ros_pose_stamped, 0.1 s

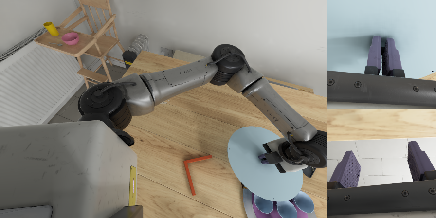R 454 -306 106, 7 20 -98, 95 -32 0, 76. L 561 108 116, -1 0 -100, 18 -98 -1, 7. Base. Camera 165 66 623, 4 49 -87, 100 -8 0
right_pose: {position: {x: 0.4541, y: -0.3055, z: 0.1062}, orientation: {x: -0.806, y: -0.582, z: -0.087, w: 0.061}}
right_gripper: {position: 0.0761}
left_pose: {position: {x: 0.5607, y: 0.1085, z: 0.1165}, orientation: {x: -0.996, y: -0.092, z: 0.003, w: 0.003}}
left_gripper: {position: 0.0071}
base: {forward: 0.0000, left: 0.0000, turn_left: 0.000}

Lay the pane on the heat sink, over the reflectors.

right_pose: {position: {x: 0.4545, y: -0.3054, z: 0.1078}, orientation: {x: -0.806, y: -0.582, z: -0.088, w: 0.061}}
left_pose: {position: {x: 0.5710, y: 0.0668, z: 0.1152}, orientation: {x: -0.998, y: -0.062, z: 0.004, w: 0.001}}
left_gripper: {position: 0.0002}
